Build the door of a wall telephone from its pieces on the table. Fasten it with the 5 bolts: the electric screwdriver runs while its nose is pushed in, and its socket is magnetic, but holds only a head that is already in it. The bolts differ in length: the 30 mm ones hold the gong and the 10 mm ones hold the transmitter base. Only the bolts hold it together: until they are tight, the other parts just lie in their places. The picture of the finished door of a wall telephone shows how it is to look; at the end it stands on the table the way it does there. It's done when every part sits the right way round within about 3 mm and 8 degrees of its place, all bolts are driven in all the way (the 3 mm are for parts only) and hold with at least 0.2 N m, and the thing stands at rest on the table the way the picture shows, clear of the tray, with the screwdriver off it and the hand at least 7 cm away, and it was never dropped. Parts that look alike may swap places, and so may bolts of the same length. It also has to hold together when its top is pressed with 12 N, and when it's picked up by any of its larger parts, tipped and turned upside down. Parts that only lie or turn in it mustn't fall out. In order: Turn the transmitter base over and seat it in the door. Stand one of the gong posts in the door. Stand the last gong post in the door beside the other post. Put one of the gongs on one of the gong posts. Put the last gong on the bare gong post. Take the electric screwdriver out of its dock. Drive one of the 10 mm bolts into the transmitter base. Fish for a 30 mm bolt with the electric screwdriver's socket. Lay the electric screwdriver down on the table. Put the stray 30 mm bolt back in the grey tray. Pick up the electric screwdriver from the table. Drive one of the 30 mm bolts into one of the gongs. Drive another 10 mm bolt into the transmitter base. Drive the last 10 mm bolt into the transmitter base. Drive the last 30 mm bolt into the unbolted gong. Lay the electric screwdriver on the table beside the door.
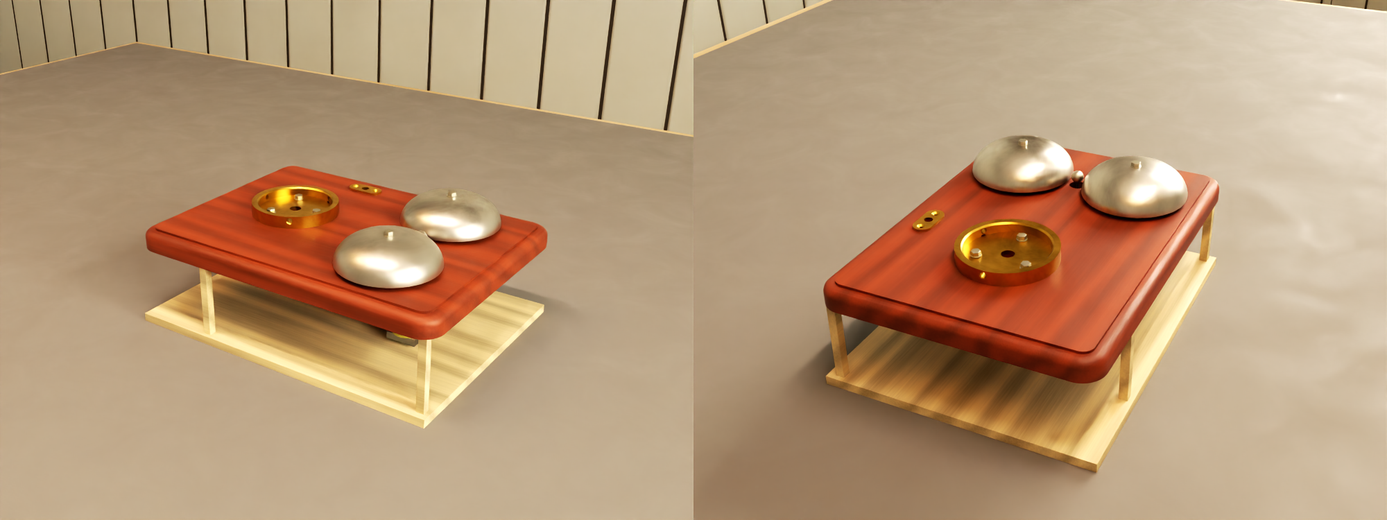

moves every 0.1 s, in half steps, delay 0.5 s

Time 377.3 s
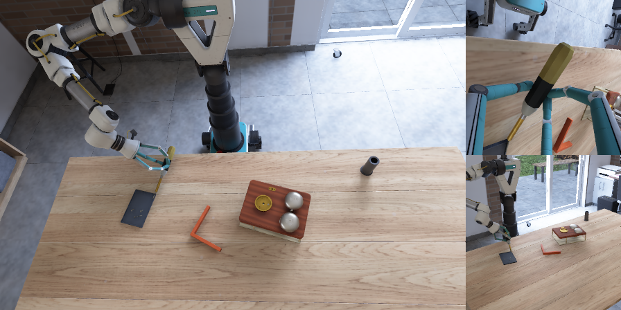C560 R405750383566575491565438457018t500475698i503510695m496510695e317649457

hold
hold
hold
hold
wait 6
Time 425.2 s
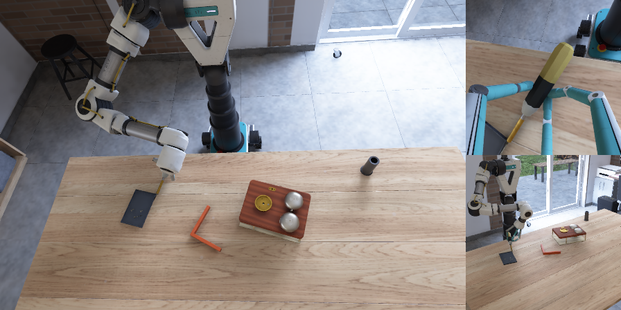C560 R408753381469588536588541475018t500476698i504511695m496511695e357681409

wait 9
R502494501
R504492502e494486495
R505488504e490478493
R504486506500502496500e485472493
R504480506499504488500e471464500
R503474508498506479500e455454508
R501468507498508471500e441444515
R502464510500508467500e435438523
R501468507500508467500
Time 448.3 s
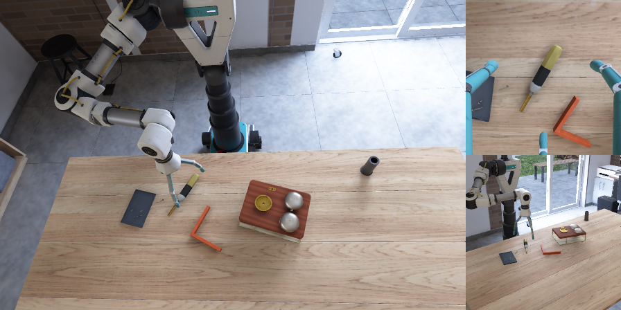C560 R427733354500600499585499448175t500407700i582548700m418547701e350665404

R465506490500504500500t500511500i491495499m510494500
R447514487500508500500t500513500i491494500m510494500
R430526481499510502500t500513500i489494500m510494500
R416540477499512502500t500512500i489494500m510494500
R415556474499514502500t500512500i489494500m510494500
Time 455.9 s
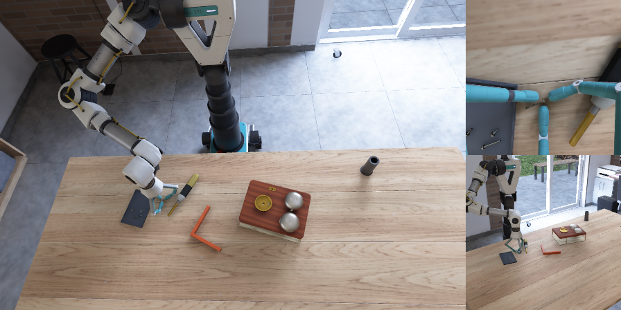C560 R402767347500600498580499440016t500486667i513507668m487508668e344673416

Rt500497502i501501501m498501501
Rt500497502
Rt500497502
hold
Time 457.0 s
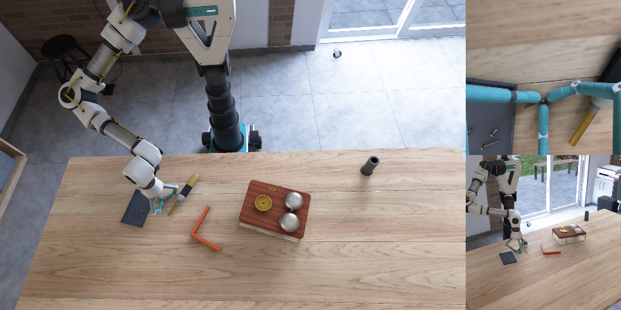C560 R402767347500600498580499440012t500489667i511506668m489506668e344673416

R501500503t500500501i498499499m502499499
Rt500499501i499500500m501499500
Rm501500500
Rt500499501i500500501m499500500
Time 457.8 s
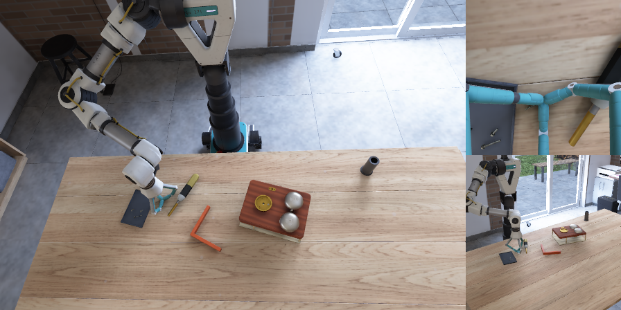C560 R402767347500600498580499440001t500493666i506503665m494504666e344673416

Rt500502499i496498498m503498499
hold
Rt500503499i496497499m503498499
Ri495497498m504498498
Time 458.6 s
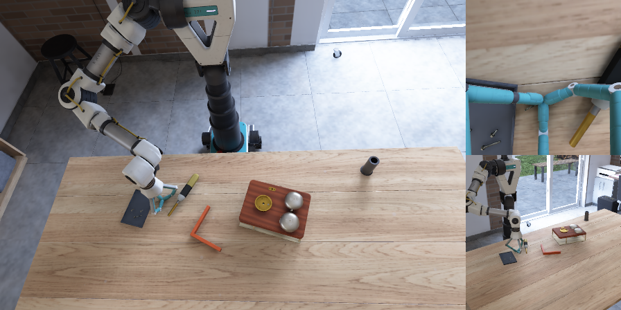C560 R402767347500600498580499440002t500493666i506504666m494504666e344673416

Rm506498497
R501498503e504514506
R501496503
R501494503
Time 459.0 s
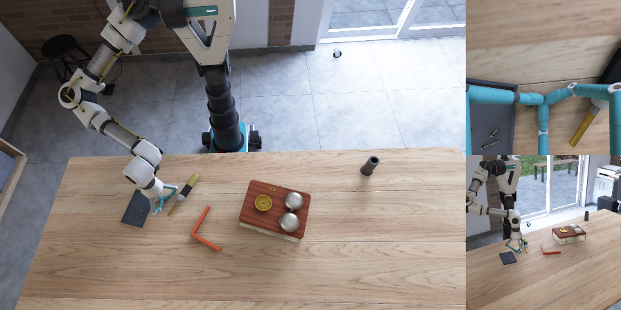C560 R402767347500600498580499440001t500494665i506504666m494503666e344673416

R501488503
R501482503i494496496m506497496
R502478501
R502476501
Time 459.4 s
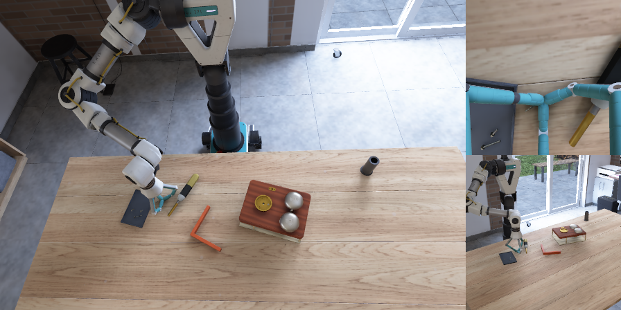C560 R402767347500600498580499440000t500494665i506504666m494504667e344673416

R502478501i493497496
R502482501
R502488501
Rt500502499
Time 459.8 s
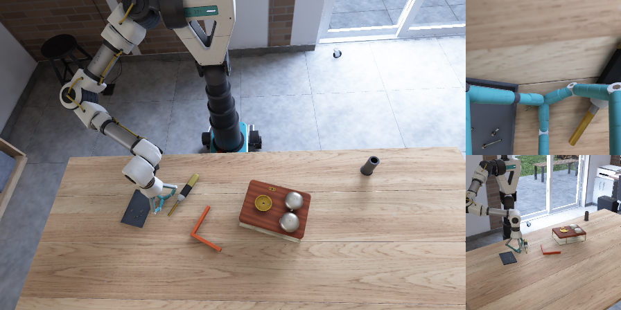C560 R402766348500600498580499440000t500494665i506503666m494504667e344674417

Rm507498496
hold
hold
Rm506497496
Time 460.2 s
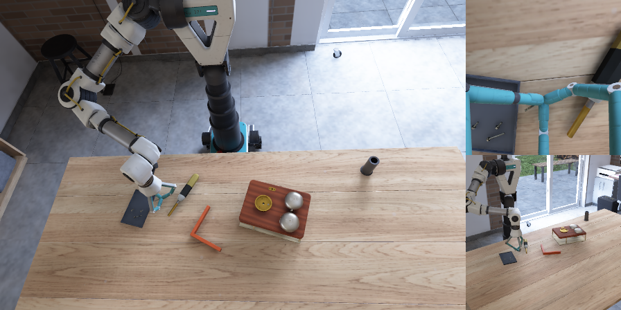C560 R402763347500600498580499440000t500494665i506503666m494504667e343673417

Rt500503499
hold
R501496503499502502500
R499496502499506502500
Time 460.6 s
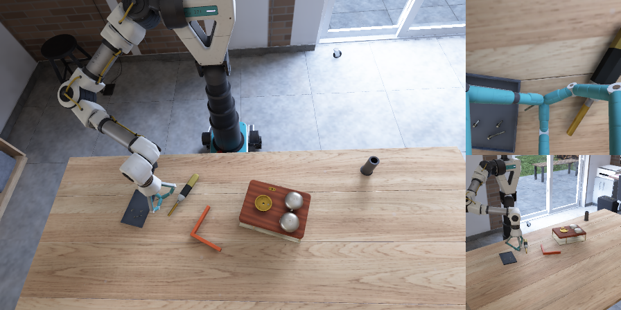C560 R402762347500600498580499440000t500494666i506503666m495504666e343673417

R497496503500512500500
R490496502500518500500
R485496504500526500500
R480494504500534500500
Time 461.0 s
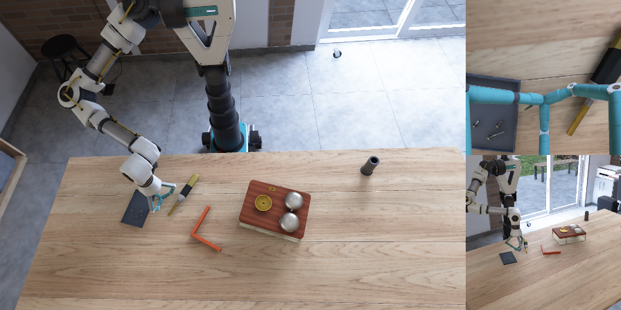C560 R402762347500600498580499440000t500494666i505503666m495505666e343673417

R479494503500542500500m505496497
R474492504500548500500
R472494505500550500500i494497495
R472492505500552500500
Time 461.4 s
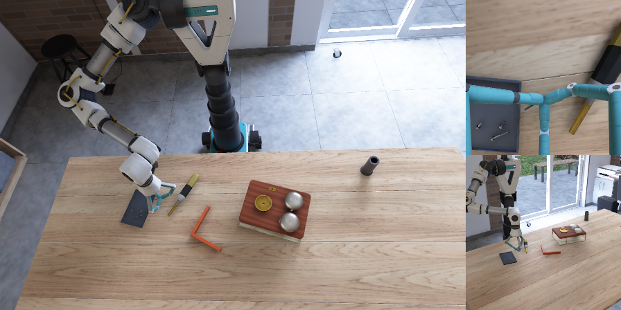C560 R401762347499600498576499435000t500494666i505503666m495505666e343673417

R472492505500552500500
R472492503500550500500i494497496
R472494505502550501500
R472494505502550501500e487492514
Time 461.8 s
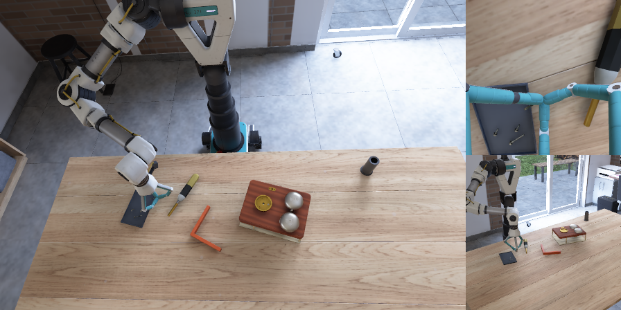C560 R397761348499600498561499421000t500493666i505503666m495504666e342673419

R472494505499552502500
R470494504499552502500
R472494505499552502500
R472494505500552500500
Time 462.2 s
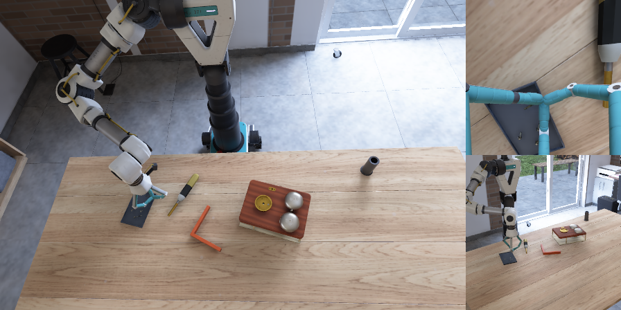C560 R393761349499600499539499408000t500493666i505504666m495504666e340673422

R472494505500550500500
R472492503500550500500
R472492505500550500500
R472492503500548500500
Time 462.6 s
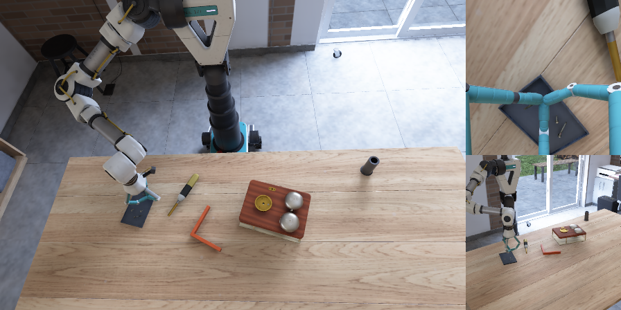C560 R387760349498600499507499400000t500493666i505504666m495504666e338672424

R476494504500544500500
R479494503500538500500
R486494502499530502500
R489496504499522502500i494496496
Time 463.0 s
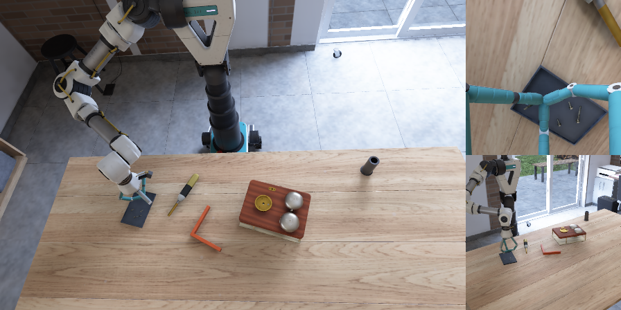C560 R382760350498600500478500402000t500493666i505504666m495504666e336672427

hold
R497496503500506500500
hold
Rt500504498
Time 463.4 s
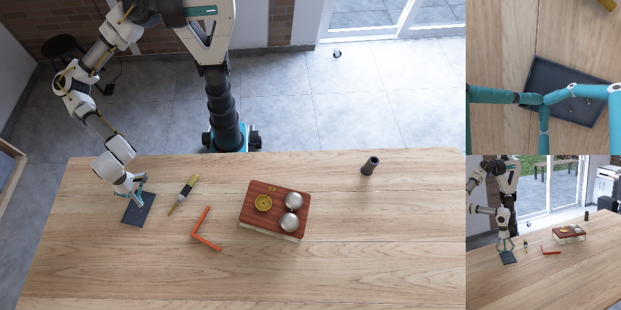C560 R378759351498600501454500411000t500493666i505504666m495504666e335672429

R502498501
hold
hold
hold
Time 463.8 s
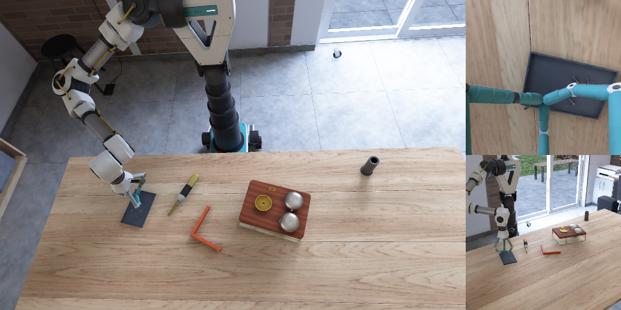C560 R377759351498600500446499416000t500493666i505503666m495504666e334672430

R504502502
R504506502
R502514501m504496497
R502516501
R502520501i495496497
R504520502
R504518502
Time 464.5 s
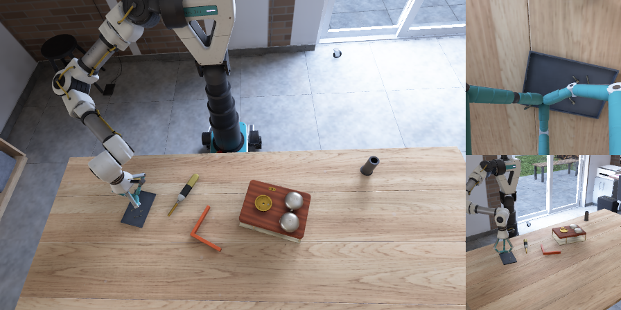C560 R376759351498600501445500416000t500493666i505503666m495504666e334672430

R502514501
R501510503
R501508503
R501508503e498498499
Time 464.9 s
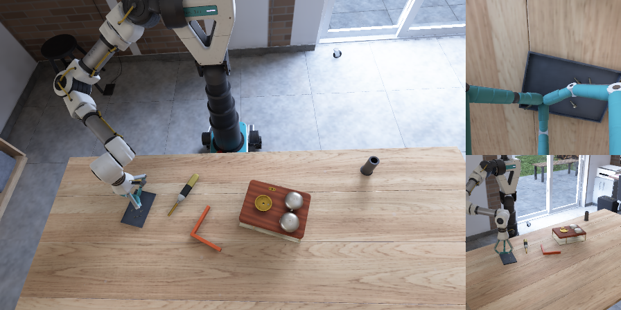C560 R376762351498600501446500416000t500493666i505503666m494503666e335673430

R501506503
R502504501
R502502501m505497497
hold
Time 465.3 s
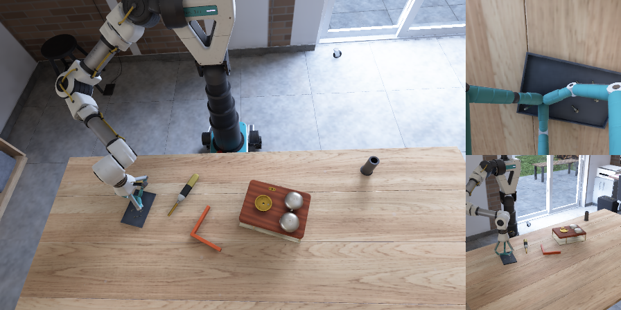C560 R377765351498600501445500416000t500493666i505503666m494503666e336674430

hold
Rt500504498
Ri494497497
hold
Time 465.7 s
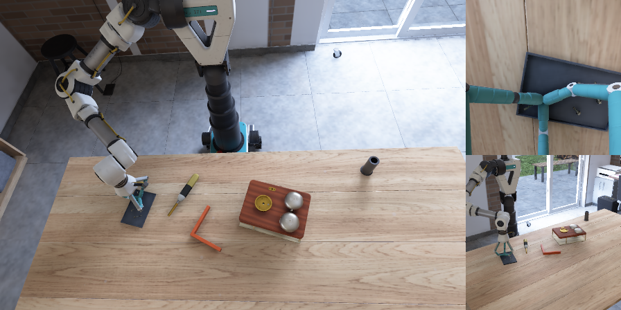C560 R377766351498600501446499416000t500493666i505503666m494503666e336674430

Ri495497497m505498497
Rt500502499i498499499m502499499
Rt500499500i500500501m500500501
Ri501500500m499500500
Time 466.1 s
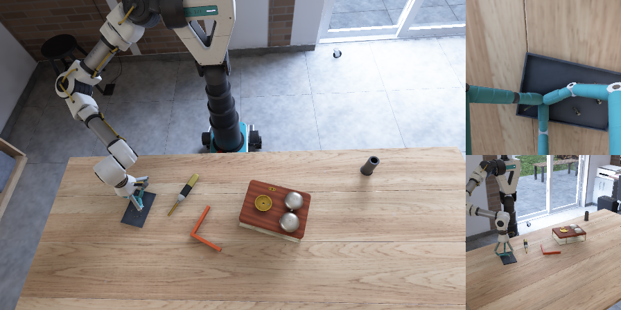C560 R377766351498600501446499416000t500493666i505503666m494503666e336674429

Rt500498500i502501500m498501500
Rt500497500i503501500m497501500
Rt500496500i503502500m497502500
Ri502501500
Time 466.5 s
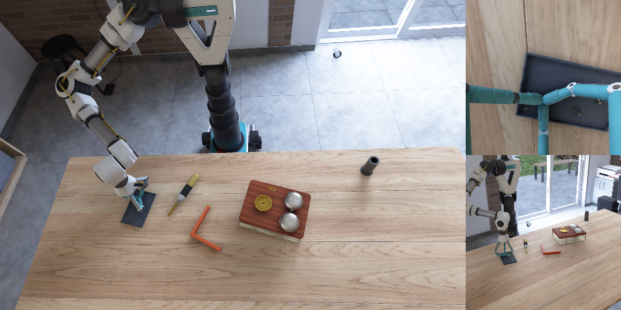C560 R377766351498600501446499416000t500493666i505503665m494504666e336674429

Rt500499501i502501501m498501500
Rt500496501i504503501m495503500
Rt500495501i505503501
Rt500494502m497502501
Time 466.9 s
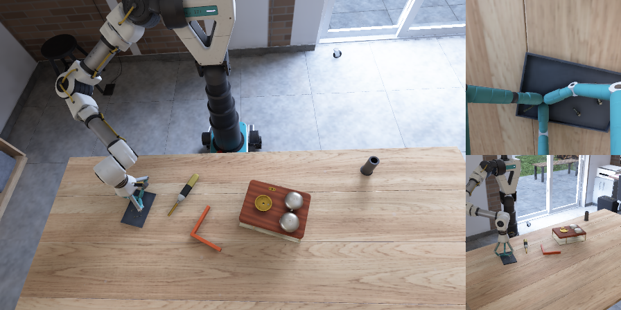C560 R377766351498600501446500416005t500491666i507504666m492504667e336674429

Ri502501501
Rt500497502
hold
hold
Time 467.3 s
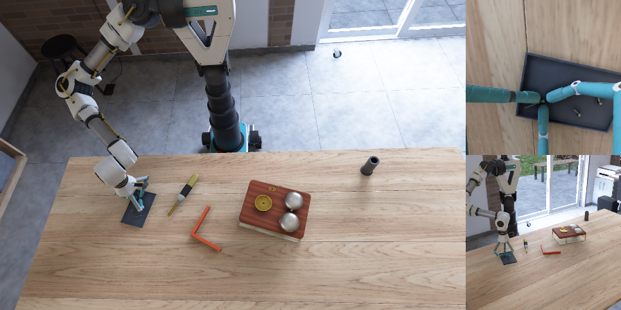C560 R377766351498600501446500416014t500487666i511507666m488507667e336674429

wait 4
R501496503
R501492503
R501486503
R502480501t500496501i502501500m497501500
R502470501t500492500i507504500m492504500
R502462501t500489499i511506500m489506500
R504456502
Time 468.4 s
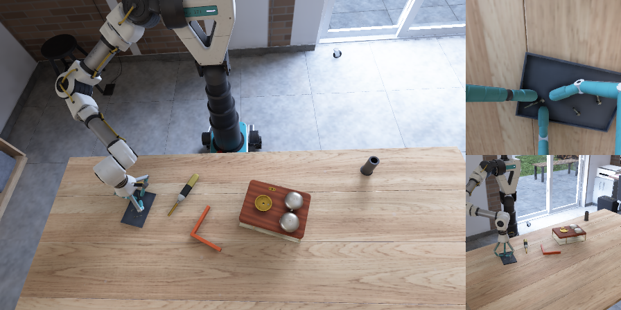C560 R377766351498600501446500416021t500483668i514508668m486508668e336674429

R503456503
R503462503
R501468503
hold
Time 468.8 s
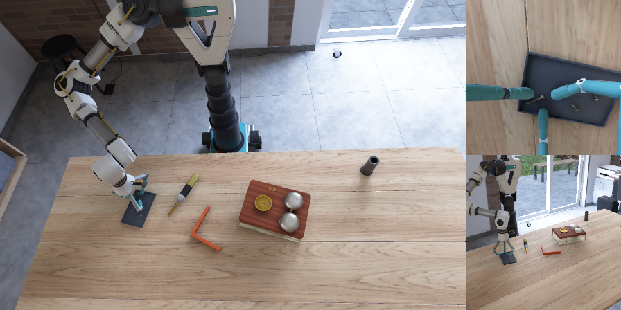C560 R376764351498600501446499416028t500478669i517510668m483510668e335673430

R502488501
hold
hold
hold
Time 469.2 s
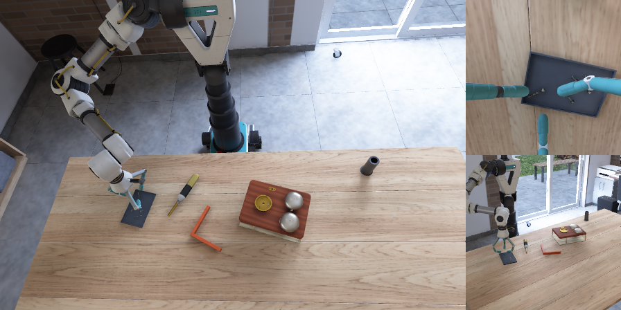C560 R377757351498600500446499416046t500470668i526514668m475514668e334671430

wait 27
R502494501
R502492501
R502490501
R502490501
hold
hold
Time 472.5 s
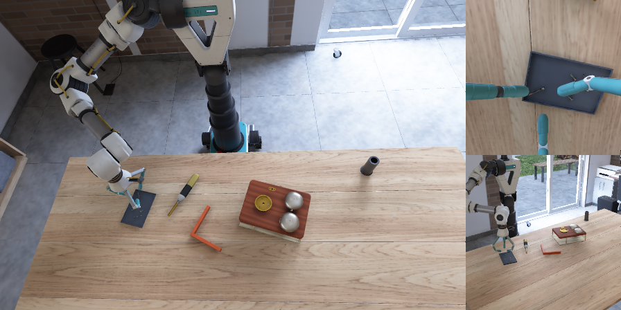C560 R377755351498600501445500416046t500470668i526514668m474514668e333670430

hold
hold
hold
hold
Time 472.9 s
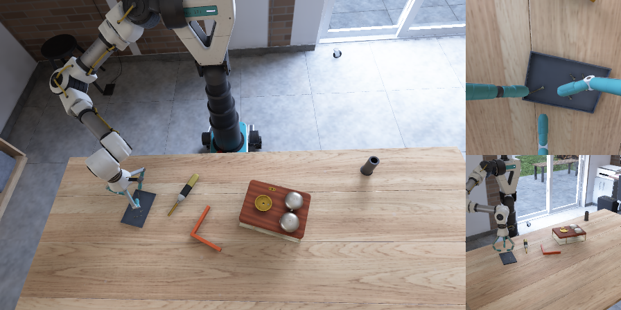C560 R377754351498600501445500416046t500470668i526514668m474514668e333670430

Rt500497504i503502504m497502504
Rt500481519i516509519m484509519
Rt500457530i537521530m463522530
Rt500445524i546527525m454527525
Rt500463511i537522511m463522511
Ri520512501m480511501
Rt500492500
Ri502501500m498501500
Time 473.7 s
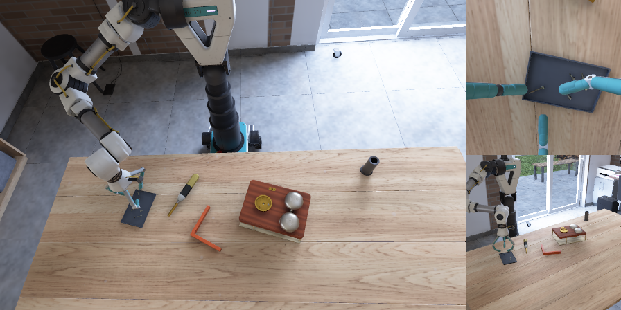C560 R377754351498600501445500416060t500463676i531518675m469518675e333670430

hold
R504496502t500506500i495497500m505498500
R509494504500494500500t500512500i490494500m510495500
R518492504500486500500t500511500i490494500m510494500
